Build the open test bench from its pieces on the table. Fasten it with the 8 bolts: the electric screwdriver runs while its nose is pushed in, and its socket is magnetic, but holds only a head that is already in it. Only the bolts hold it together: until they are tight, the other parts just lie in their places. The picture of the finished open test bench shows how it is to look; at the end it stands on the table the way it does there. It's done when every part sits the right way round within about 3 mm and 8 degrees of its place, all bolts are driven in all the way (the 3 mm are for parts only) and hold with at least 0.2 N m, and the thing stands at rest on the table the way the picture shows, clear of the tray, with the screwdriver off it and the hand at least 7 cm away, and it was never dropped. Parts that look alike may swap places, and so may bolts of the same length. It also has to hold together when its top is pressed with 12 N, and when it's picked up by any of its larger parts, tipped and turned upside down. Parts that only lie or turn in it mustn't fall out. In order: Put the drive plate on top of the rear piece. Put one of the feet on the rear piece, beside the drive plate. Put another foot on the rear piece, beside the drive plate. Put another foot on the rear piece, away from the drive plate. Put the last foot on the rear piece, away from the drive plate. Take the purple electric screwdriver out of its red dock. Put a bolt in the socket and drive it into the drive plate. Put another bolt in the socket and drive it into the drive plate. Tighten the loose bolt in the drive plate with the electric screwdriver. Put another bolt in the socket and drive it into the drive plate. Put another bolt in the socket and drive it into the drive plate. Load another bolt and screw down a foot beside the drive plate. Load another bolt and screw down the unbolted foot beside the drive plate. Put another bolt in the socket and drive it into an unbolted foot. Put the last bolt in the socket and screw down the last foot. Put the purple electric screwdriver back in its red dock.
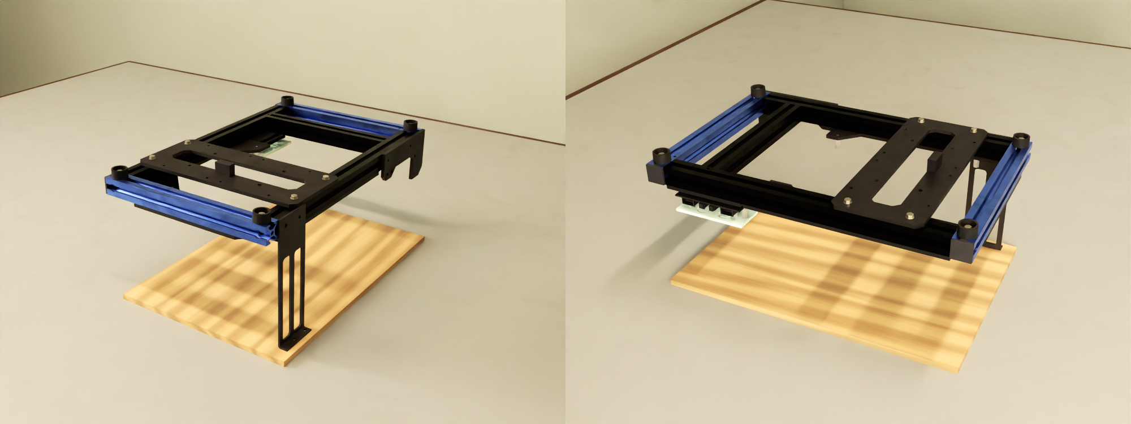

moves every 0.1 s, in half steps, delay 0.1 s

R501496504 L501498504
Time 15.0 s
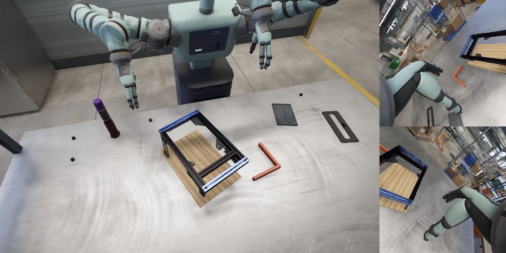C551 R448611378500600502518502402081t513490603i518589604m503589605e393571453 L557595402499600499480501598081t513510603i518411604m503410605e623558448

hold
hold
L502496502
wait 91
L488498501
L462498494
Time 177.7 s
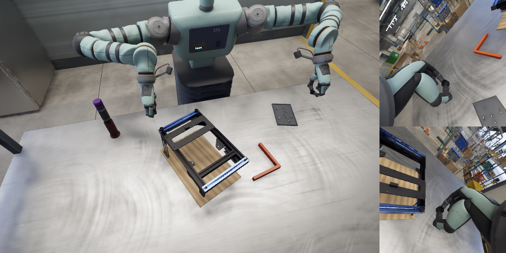C551 R462631375500600502492502400005t515525591i515549592m506536558e397591430 L619632394499600499480501598005t515475591i515451592m506463558e651590482

R498494509 L497494507e500508502
Rt500502499e502506498
hold
L500504500
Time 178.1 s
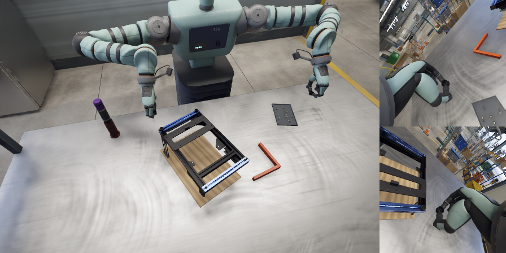C551 R461631375500600501492501400006t514525591i515549592m506536558e396591431 L619633395499600498480502598005t515475591i515451592m506463558e651592483

hold
hold
hold
hold
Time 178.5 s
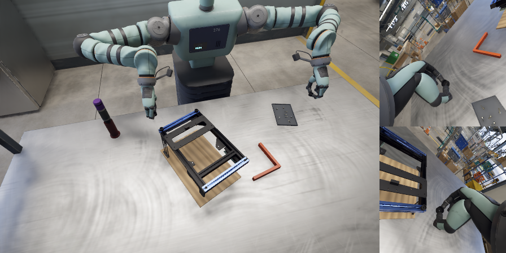C551 R462632375500600502492502400005t514525591i515549592m506536558e396592430 L619634395499600498480501598005t515475591i515451592m506463558e651593482

hold
R500498500
R505496493
R511490483
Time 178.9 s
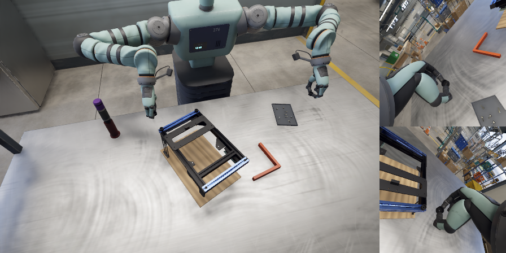C551 R462632375500600501492501400005t514525591i515549592m506536558e396592430 L619634395499600498480501598005t515475591i515451592m506463558e651593482

R521486467
R535484445
R546486430
R552492423
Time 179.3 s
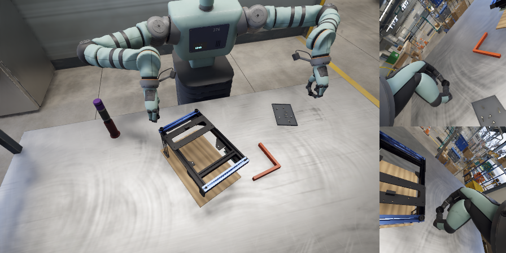C551 R466630367500600502492502400005t514525591i515549592m506536558e402597422 L619634395499600498480501598005t515475591i515451592m506463558e651593482

R554496420
R554500420
R554502420
R551506419
